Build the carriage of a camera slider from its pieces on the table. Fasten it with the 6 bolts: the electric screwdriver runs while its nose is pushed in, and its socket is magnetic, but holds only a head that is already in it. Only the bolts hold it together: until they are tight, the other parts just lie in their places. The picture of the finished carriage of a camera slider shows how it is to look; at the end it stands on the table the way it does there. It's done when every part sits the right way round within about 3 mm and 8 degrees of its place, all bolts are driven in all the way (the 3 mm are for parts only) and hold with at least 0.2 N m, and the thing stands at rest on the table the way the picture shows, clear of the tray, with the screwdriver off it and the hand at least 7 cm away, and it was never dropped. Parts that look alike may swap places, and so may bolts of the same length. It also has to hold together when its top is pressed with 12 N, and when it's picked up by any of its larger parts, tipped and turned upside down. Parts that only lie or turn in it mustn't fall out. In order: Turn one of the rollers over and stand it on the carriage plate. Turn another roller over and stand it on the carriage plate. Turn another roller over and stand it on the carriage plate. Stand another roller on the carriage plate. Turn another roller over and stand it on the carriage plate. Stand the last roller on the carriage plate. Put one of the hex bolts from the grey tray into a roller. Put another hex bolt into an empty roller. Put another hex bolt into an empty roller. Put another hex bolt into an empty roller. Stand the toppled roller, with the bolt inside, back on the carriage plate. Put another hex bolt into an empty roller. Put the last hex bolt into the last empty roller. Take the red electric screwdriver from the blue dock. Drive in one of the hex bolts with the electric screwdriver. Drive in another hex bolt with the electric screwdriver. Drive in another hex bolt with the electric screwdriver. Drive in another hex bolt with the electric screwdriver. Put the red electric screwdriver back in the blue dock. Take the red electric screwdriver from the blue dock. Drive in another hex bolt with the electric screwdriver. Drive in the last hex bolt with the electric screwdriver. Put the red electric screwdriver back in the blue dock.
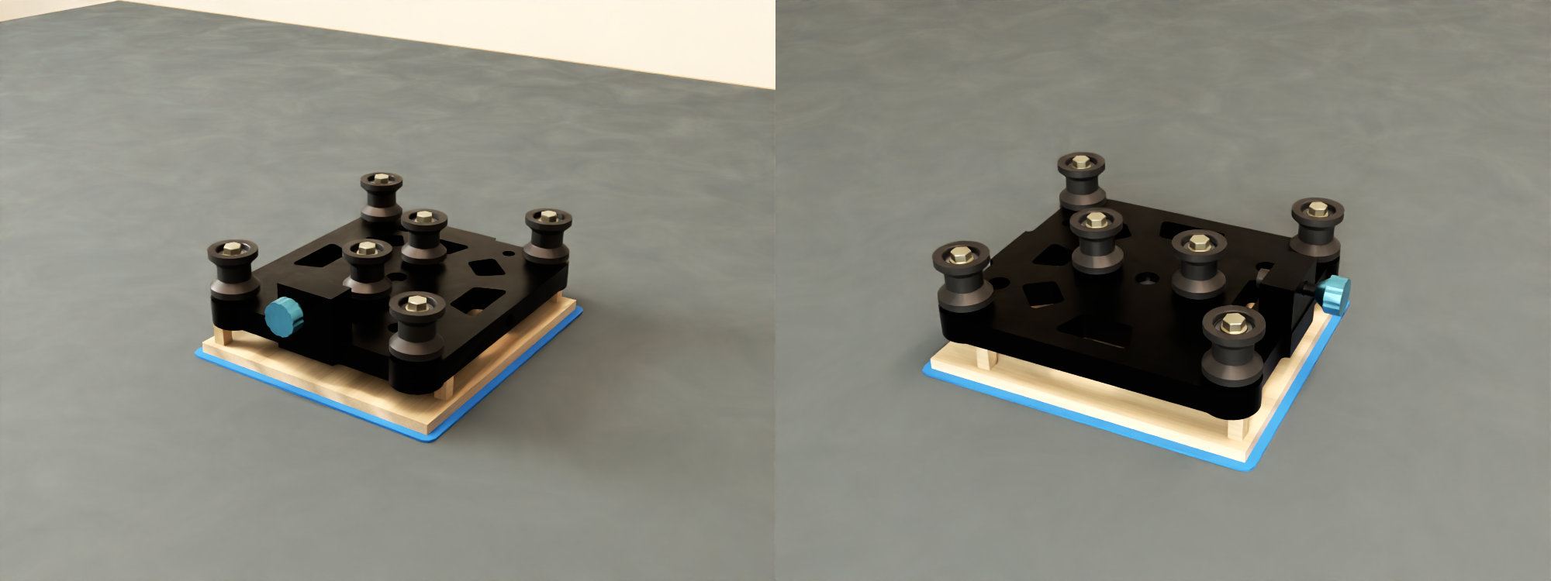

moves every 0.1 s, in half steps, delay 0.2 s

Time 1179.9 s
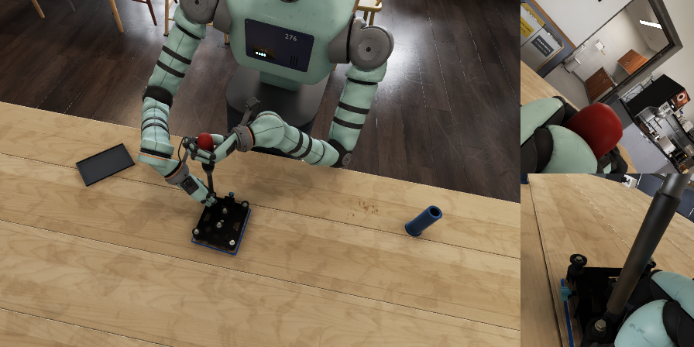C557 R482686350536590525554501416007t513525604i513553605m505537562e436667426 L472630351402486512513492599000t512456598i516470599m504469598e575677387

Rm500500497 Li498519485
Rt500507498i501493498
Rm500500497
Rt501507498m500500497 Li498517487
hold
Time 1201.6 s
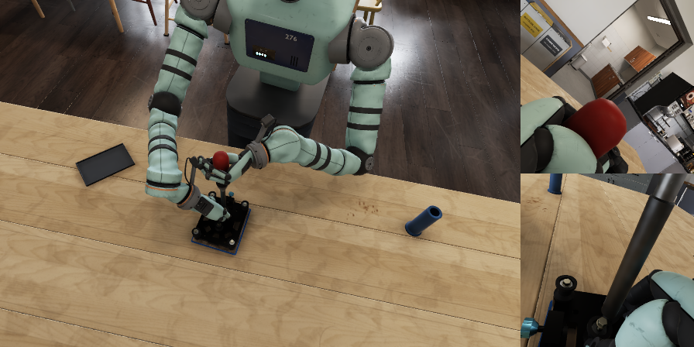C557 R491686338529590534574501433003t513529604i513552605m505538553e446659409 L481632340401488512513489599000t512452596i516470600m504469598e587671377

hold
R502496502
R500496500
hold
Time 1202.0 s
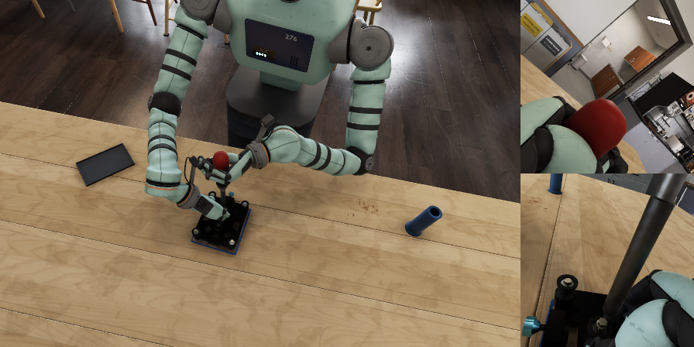C557 R491686339529590534574501433003t513529604i513552605m505538553e446659410 L481632340401488512513489599000t512452596i516470600m504469598e587671377

hold
R502498502
hold
hold
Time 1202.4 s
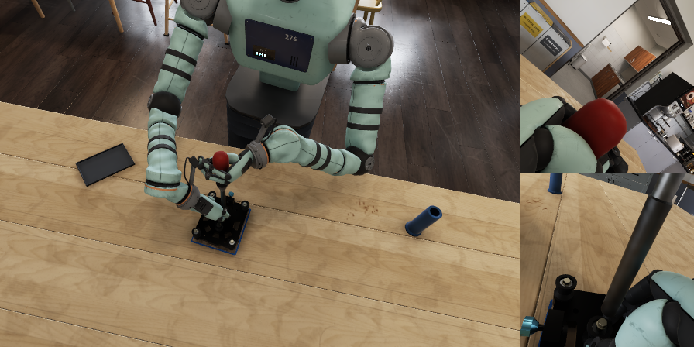C557 R491686338529590534574501433003t513529604i513552605m505538553e446659409 L481632340401488512513489599000t512452596i516470600m504469598e587671377

hold
hold
hold
hold
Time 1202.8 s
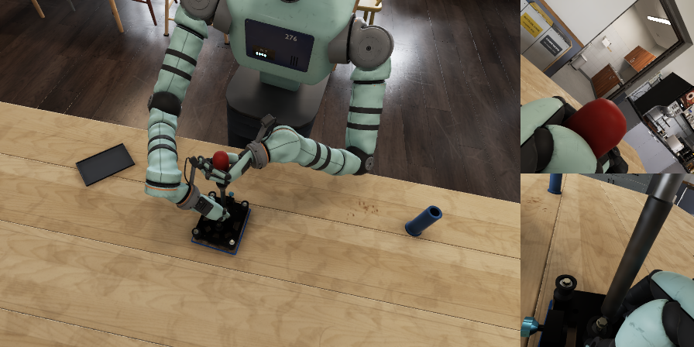C557 R491686338529590534574501433003t513529604i513552605m505538553e446659409 L481632340401488512513489599000t512452596i516470600m504469598e587671377

hold
hold
hold
hold
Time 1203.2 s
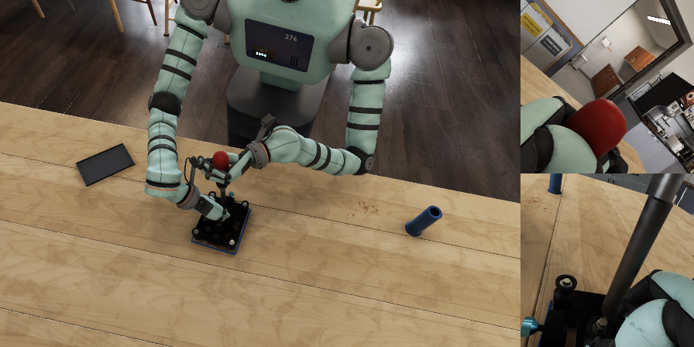C557 R491686338529590534574501433003t513529604i513552605m505538553e446659409 L481632340401488512513489599000t512452596i516470600m504469598e587671377

hold
hold
hold
Lt509483489
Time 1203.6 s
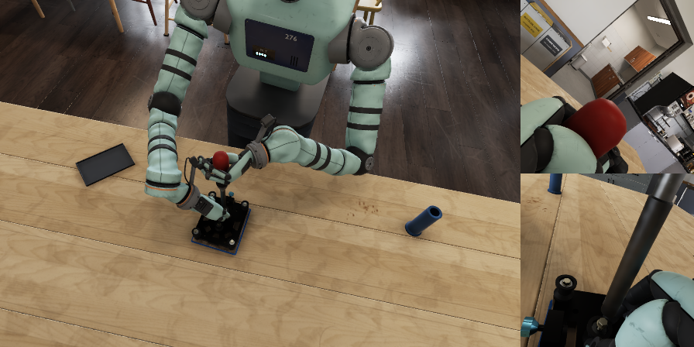C557 R491686338529590534574501433003t513529604i513552605m505538553e446659409 L481632340401488512513489599000t512452596i516470600m504469598e587671377

hold
hold
hold
Li498515489
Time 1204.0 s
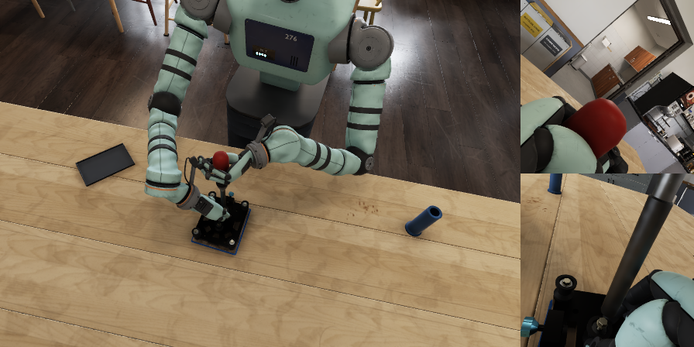C557 R491686338529590534574501433003t513529604i513552605m505538553e446659409 L481632340401488512513489599000t513452596i516470600m504469598e587671377

hold
L502498502
L502500502
L502502502
L502506502
L502508502
L502506502
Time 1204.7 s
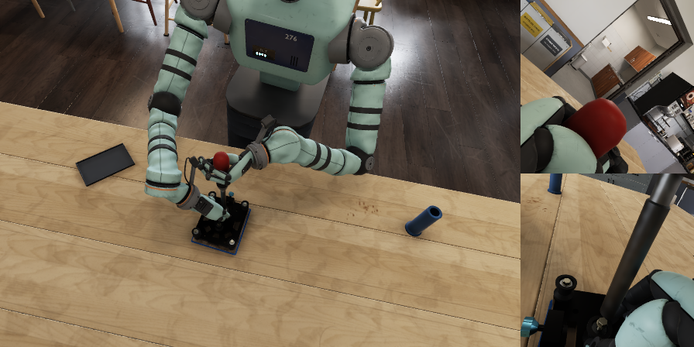C557 R491686338529590534574501433003t513529604i513552605m505538553e446659409 L481632340401488512513489599000t513452596i516470599m504469598e587671378

L500504502
L500502502
L500502502
hold
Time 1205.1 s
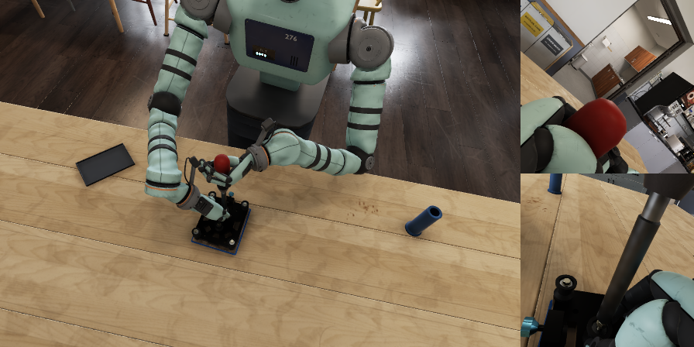C557 R491686338529590534574501433003t513529604i513552605m505538553e446659409 L481634340401488512513489599000t513452596i516470599m504469598e588672379

L500500502
L500500502
L502500502
L502502502
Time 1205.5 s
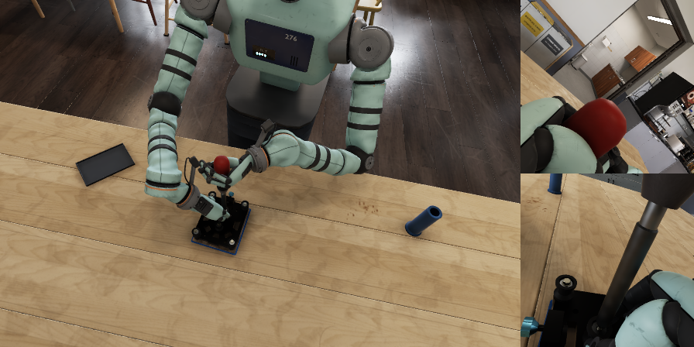C557 R491686338529590534574501433003t513529604i513552605m505538553e446659409 L481636340401488512513489599000t513452596i516470599m504469598e588672379

hold
L500500502
hold
L500500502
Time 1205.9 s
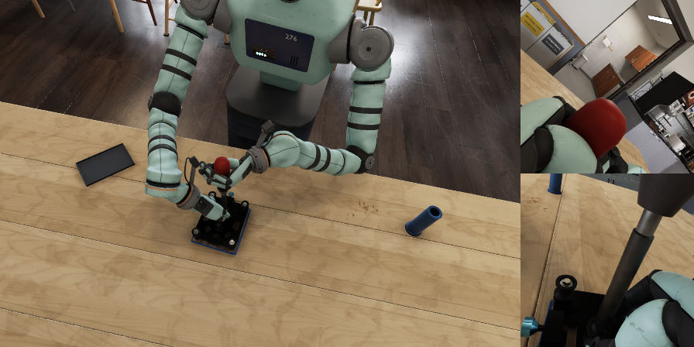C557 R491686338529590534574501433003t513529604i513552605m505538553e446659409 L481636340401488512513489599000t513452596i516470599m504469598e588673380

L500502502
hold
L502502502
hold
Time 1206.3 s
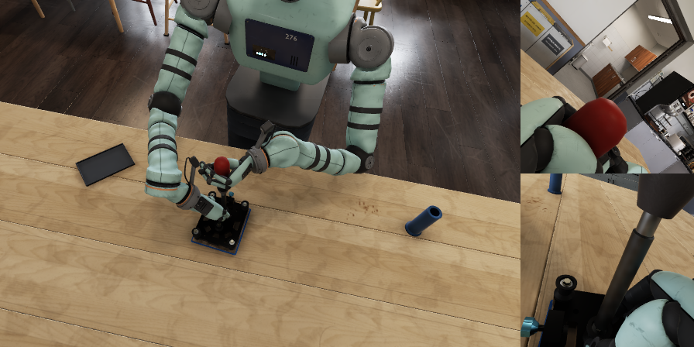C557 R491686338529590534574501433003t513529604i513552605m505538553e446659409 L481637340401489512513489599000t513452596i516470599m504469598e588673380

L500502502
hold
hold
hold
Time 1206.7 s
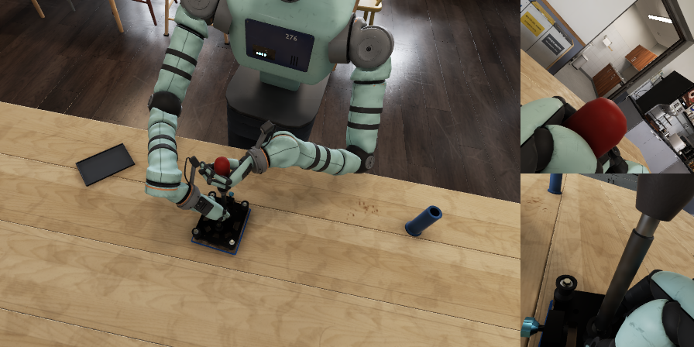C557 R491686338529590534574501433003t513529604i513552605m505538553e446659409 L481637340401489512513489599000t513452596i516470599m504469598e588673380

hold
L502502500
hold
L500502502
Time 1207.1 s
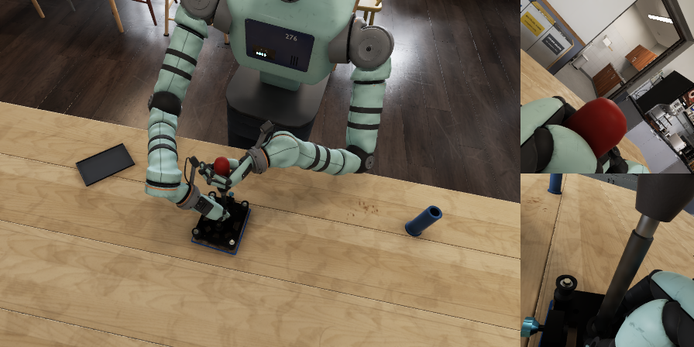C557 R491686338529590534574501433003t513529604i513552605m505538553e446659409 L481637340401489512513489599000t513452596i516470599m504469598e588673380

hold
L500502502
hold
L502502502
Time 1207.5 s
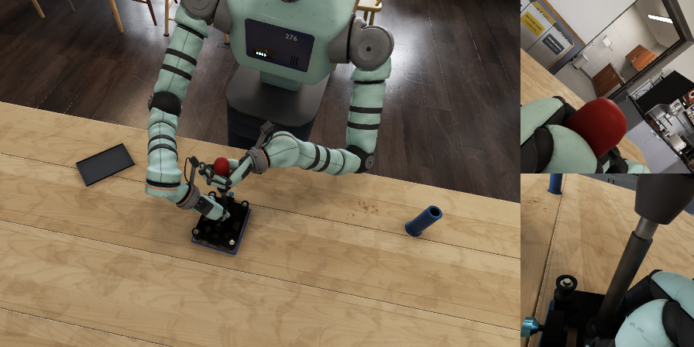C557 R491686338529590534574501433003t513529604i513552605m505538553e446659409 L481638340401489512513489599000t513452596i516470599m504469598e588673380

L502504502
hold
hold
hold
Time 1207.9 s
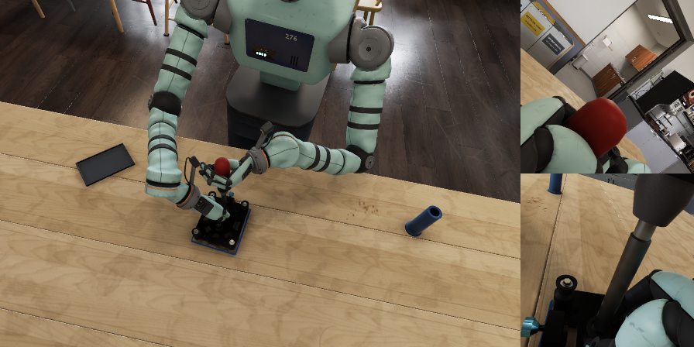C557 R491686338529590534574501433003t513529604i513552605m505538553e446659409 L481638340401489512513489599000t513452596i516470599m504469598e589673380

L500502502
hold
L500502500
L500502500
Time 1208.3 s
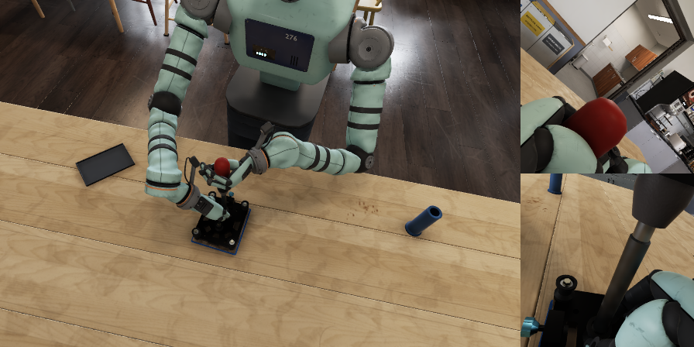C557 R491686338529590534574501433003t513529604i513552605m505538553e446659409 L481638340401489512513489599000t513452596i516470599m504469598e589673380

hold
L500502502
hold
L500504502
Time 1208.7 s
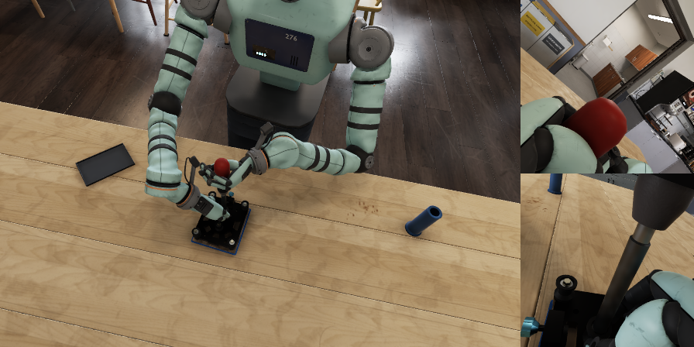C557 R491686338529590534574501433003t513529604i513552605m505538553e446659409 L481638340401489512513489599000t513452596i516470599m504469598e589673380

hold
hold
L502502500
Rt500509497 L502504500
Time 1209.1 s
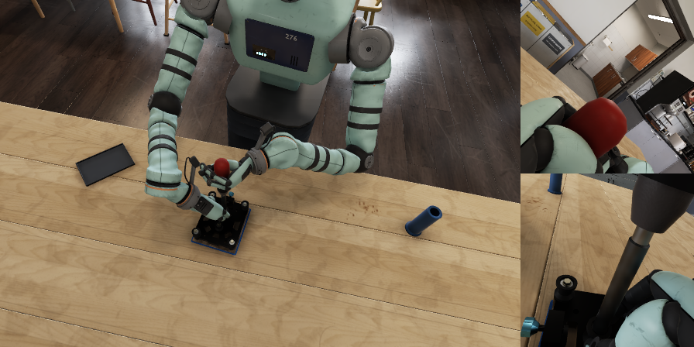C557 R491686338529590534574501433003t513529604i513552605m505538553e446659409 L481639340401489512513489599000t513452596i516470599m504469598e588673381

hold
hold
hold
L500504500
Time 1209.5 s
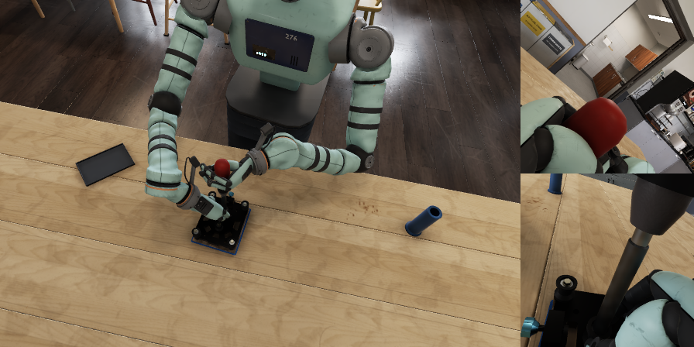C557 R491686338529590534574501433003t513529604i513552605m505538553e446659409 L481639340401489512513489599000t513452596i516470599m504469598e589673381

Le502498500
L500502502
hold
hold
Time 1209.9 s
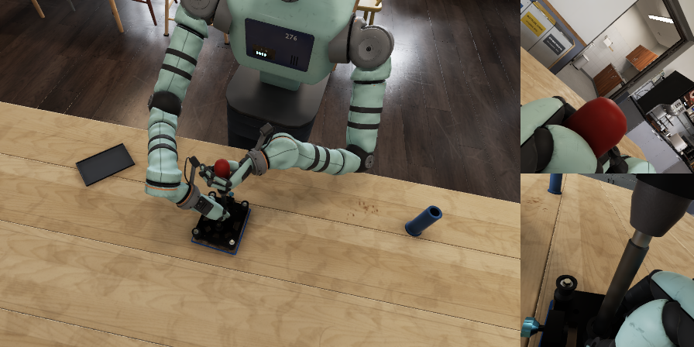C557 R491686338529590534574501433003t513529604i513552605m505538553e446659409 L481639340401489511512489599000t513452596i516470599m504469598e589673381

hold
hold
hold
hold
hold
hold
hold
hold
Rt501509498
hold
hold
Rt501509497
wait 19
Lt508483489
hold
hold
hold
hold
hold
Rt501505499i501495499 L502500502
Rt500501500i500499500 L502496502
R500496502t500499500i500501500 L500492500
R498492500t500499500i500502500 L500488500
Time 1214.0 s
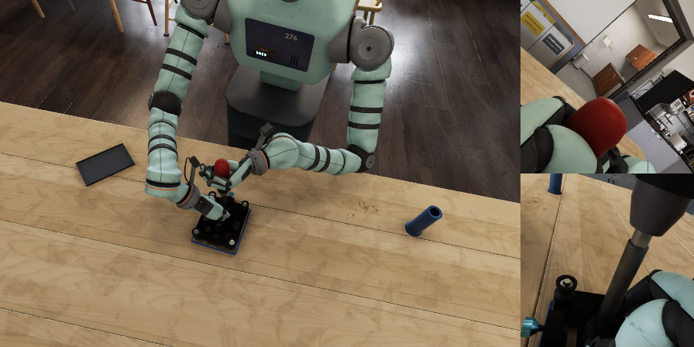C557 R491686338529590534574501433003t513529604i513552605m505538553e446659409 L481639340401489512513489599000t513452596i516470599m504469598e589673380

R494486496t500498500i500502500 L500484502
R491476489t500497500i500502500 L502476504
R487470485498502500500t500496500i500503500 L502472502
R483468481498506500500t500496500i500503500m500500501 L498474494
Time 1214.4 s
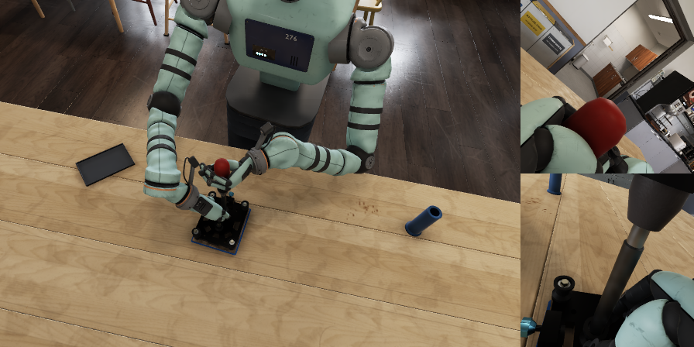C557 R491685338529589534574501433006t513527605i513554605m505538553e446658409 L481637340401489512513489599000t513452596i516470599m504469598e589673380

R480472474500512500500t500496500i500502500m500499504 L495478484
R481480466500520500500m500500505 L492484471
R483488465498526500500m500500505 L491490465e496476470
R484494469498526502500m500500502 L491496465
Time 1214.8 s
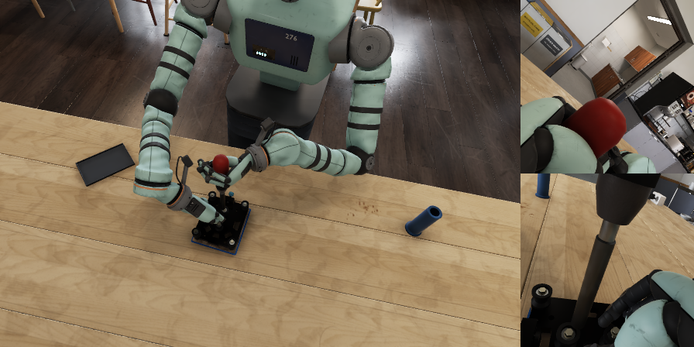C557 R487679333531590532571501429012t512522605i513557605m505537554e445653405 L481633338401488512513489599000t513452596i516470599m504469598e587670377

R488496475500522502500m500500502 L492496471
R493496485500514500500m500500502 L495494484
R498496494498506500500 L499496492
Rm500500502
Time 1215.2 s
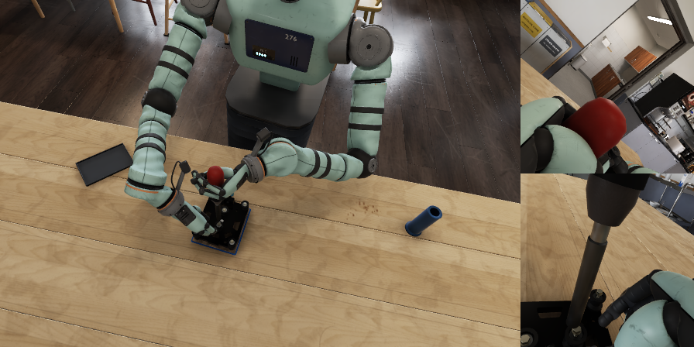C557 R483678325536590526557501418014t512521605i513558605m505537559e444652404 L479632330401488512513489598000t513452596i516470599m504469598e586666372

L500496502
hold
Rm500500501
hold
Rm500500501
hold
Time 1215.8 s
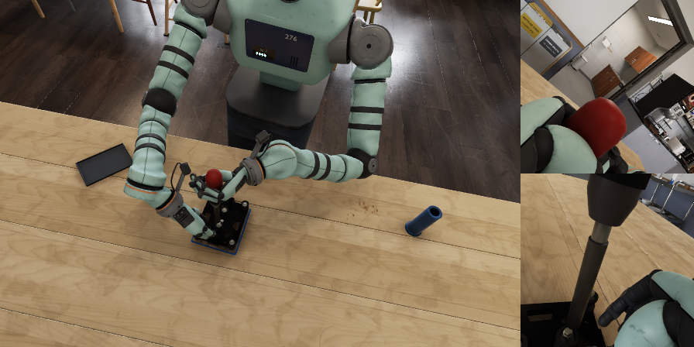C557 R483678324536590525555501416013t512521605i513558605m505537561e445652404 L478632329401488512513489599000t513452596i516470599m504469598e586666371

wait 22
R502498504
R504504506
R507510509
R513520511
R519528514
R519524514
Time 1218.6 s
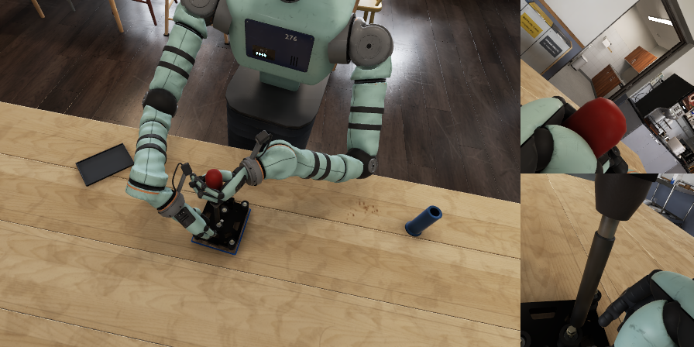C557 R484680325536590525555501416013t512521605i513558605m505537562e445653405 L478632329401488512513489599000t513452596i516470599m504469598e586666371

R517518513
R511510511
R506504506
hold
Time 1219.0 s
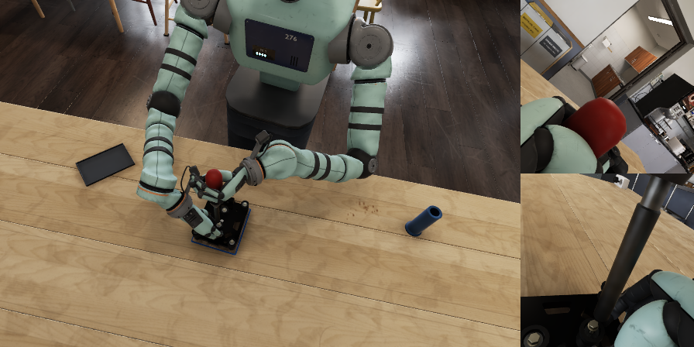C557 R487685327536590525555501416013t512521605i513558605m505537562e446656407 L478632329401488512513489599000t513452596i516470599m504469598e586666371

hold
Rt500503500i500499500
Rt500506500i500496500
hold
Rt500505500i500496500
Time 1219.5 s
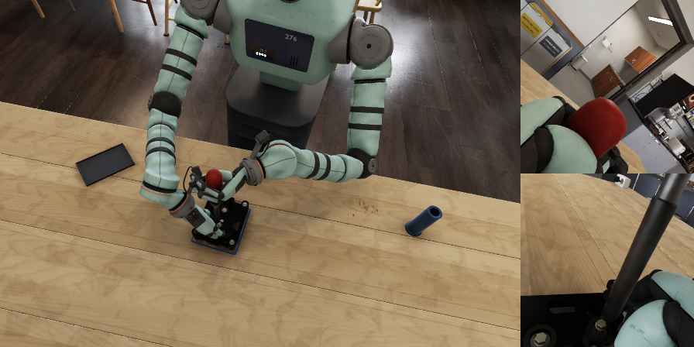C557 R488686327536590525555501416012t512522605i513557605m505537562e447657407 L478632329401488512513489599000t513452596i516470599m504469598e586666371

Rt500500499i500496500
Ri500496500
Rt500504499i500498499
Rt501509498i501495498m500500498
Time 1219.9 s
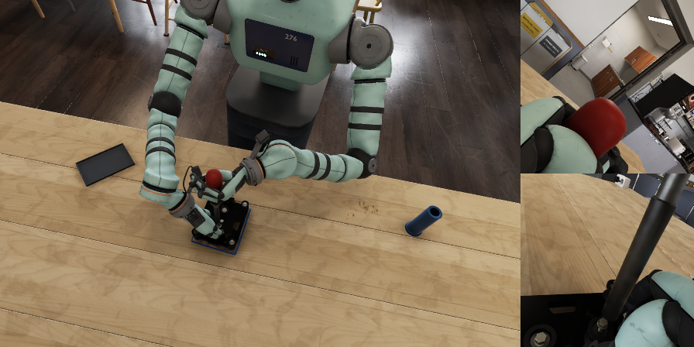C557 R488686327536590525555501416007t513526605i513553605m505537562e447657407 L478632329401488512513489599000t513452596i516470599m504469598e586666371

Rm500500497
hold
R500498502t501508498i501495498m500500497
Rt501509498i501493498
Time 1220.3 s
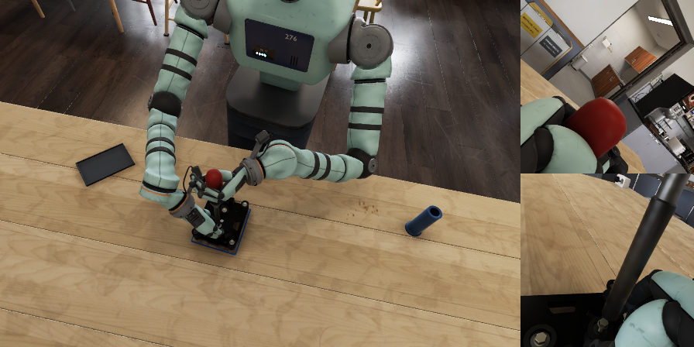C557 R488686327536590525555501416004t513527604i513552605m505537560e447657407 L478632329401488512513489599000t513452596i516470599m504469598e586666371

R500496502i501492498m500500497
Rt500510497
Rt500509497m500500497
Rt500509497
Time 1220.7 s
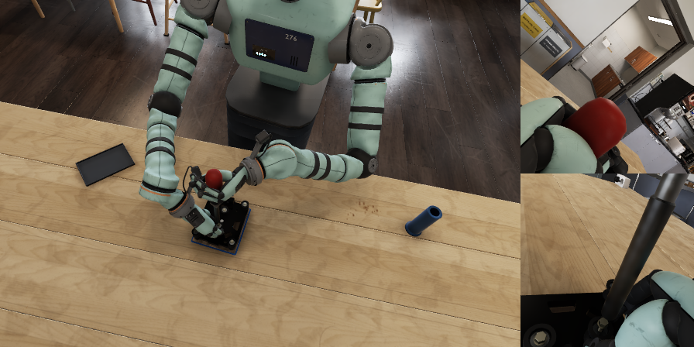C557 R488686327536590525555501416004t513528604i513552605m506537557e447657407 L478632329401488512513489599000t513452596i516470599m504469598e586666371

Rm500500498
Rm500501498
Ri501491497
hold
hold
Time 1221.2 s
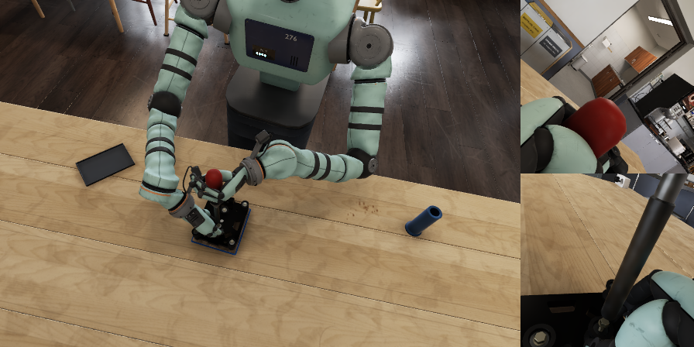C557 R488686327536590525555501416004t513529604i513552605m506537554e447657407 L478632329401488512513489599000t513452596i516470599m504469598e586666371

hold
hold
hold
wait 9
L500498502
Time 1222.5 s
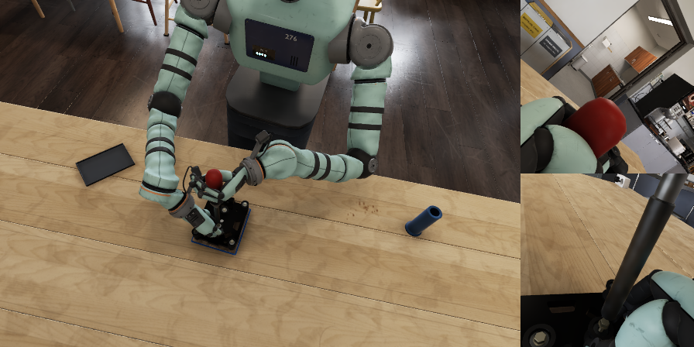C557 R488686327536590525555501416004t513528604i513552605m506538553e447657407 L478632329401488512513489599000t513452596i516470599m504469598e586666371

L502502502
L502504500
L502504500
L502506500
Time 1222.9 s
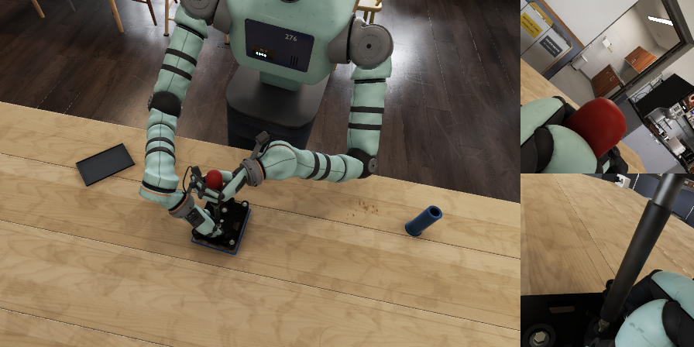C557 R488686327536590525555501416004t513528604i513552605m506538553e447657407 L478633329401488512513489599000t513452596i516470599m504469598e586666371

L502506500
L502504502
L502502502
L500500502
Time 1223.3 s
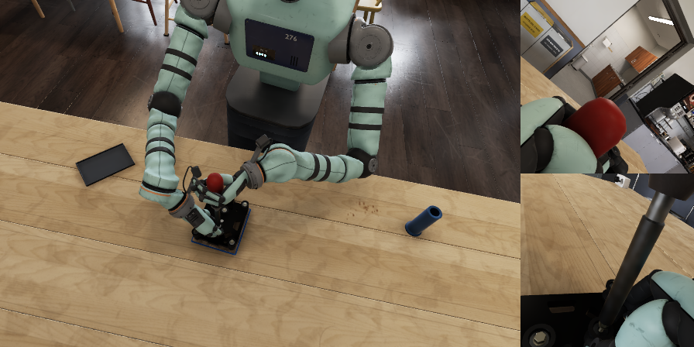C557 R488686327536590525555501416004t513528604i513552605m506538553e447657407 L479635328401488512513489599000t513452596i516470599m504469598e586666372

L500500502
hold
L500500502
hold
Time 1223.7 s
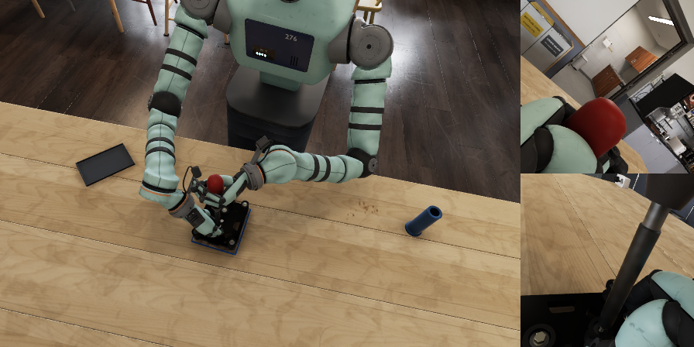C557 R488686327536590525555501416004t513528604i513552605m506538553e447657407 L479636328401488512513489599000t513452596i516470599m504469598e587667373

L500502502
hold
L502502502
L502502502
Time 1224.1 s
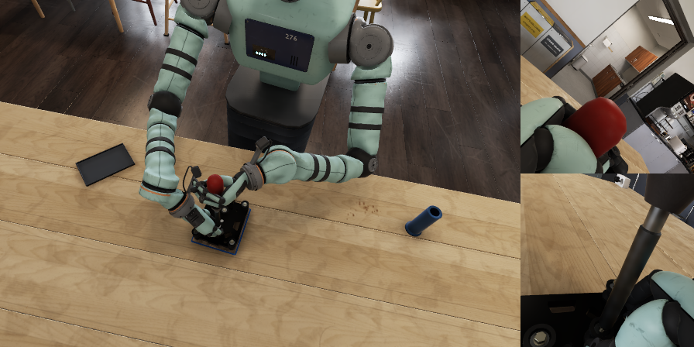C557 R488686327536590525555501416004t513529604i513552605m506538553e447657407 L479636328401488512513489599000t513452596i516470599m504469598e587667373

L500504502
hold
hold
L500502502
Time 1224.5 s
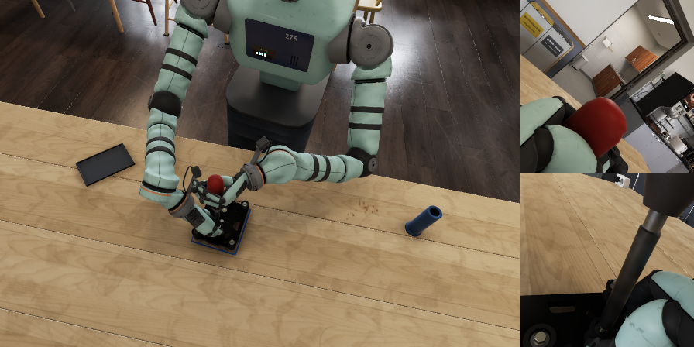C557 R488686327536590525555501416004t513529604i513552605m506538553e447657407 L479637329401489512513489599000t513452596i516470599m504469598e587667373

L502502502
L502502502
L500502502
hold
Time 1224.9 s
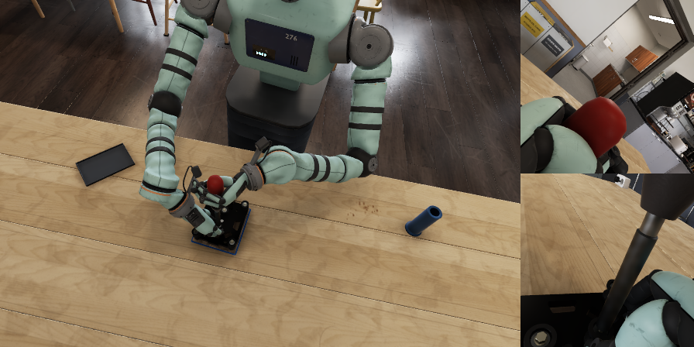C557 R488686327536590525555501416004t513528604i513552605m506538553e447657407 L479637329401489512513489599000t513452596i516470599m504469598e587667373

L500502502
hold
L500504500
hold
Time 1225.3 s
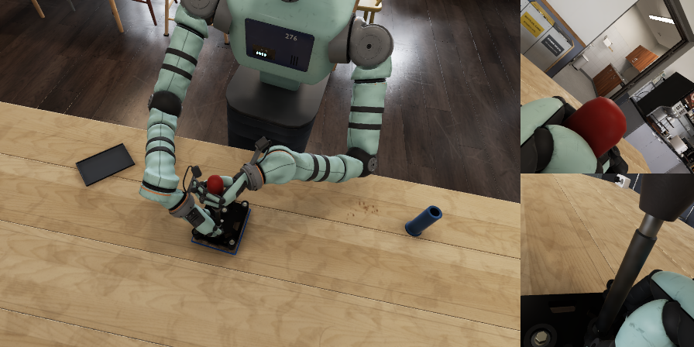C557 R488686327536590524555501416004t513528604i513551605m506538553e447657407 L479637329401489512513489599000t513452596i516470599m504469598e587667373

hold
L502502502
hold
L500502502
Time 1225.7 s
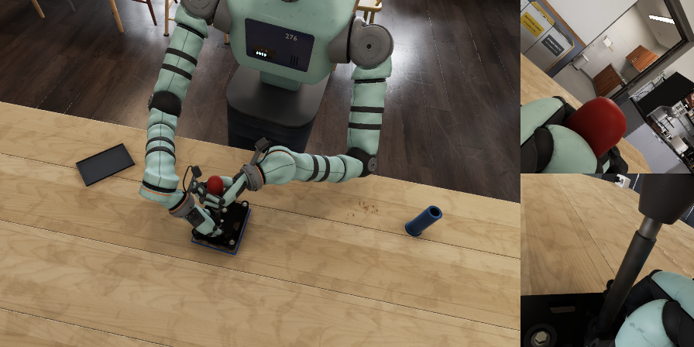C557 R488686327536590524555501416004t513528604i513551605m506538553e447657407 L479638329401489512513489599000t513452596i516470599m504469598e587667373

hold
L500504502
hold
hold
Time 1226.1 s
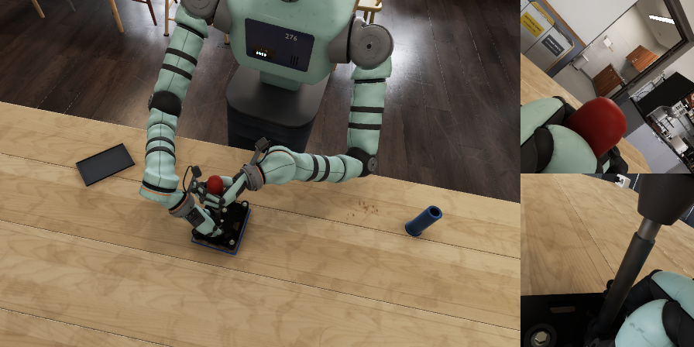C557 R488686327536590524555501416004t513528604i513551605m506538553e447657407 L478638329401489511513489599000t513452596i516470599m504469598e587667373

hold
L500504500
Li498514490
Lt509483488
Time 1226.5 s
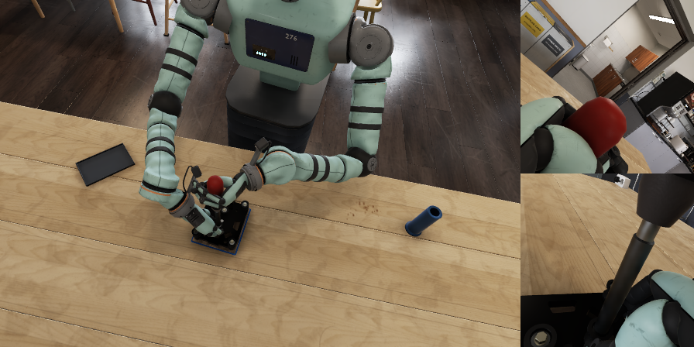C557 R488686327536590524555501416004t513528604i513551605m506538553e447657407 L478638329401489512513489599000t513452596i516470599m504469598e587668373

L502504502
hold
Lt508484489
L500504500t508484490
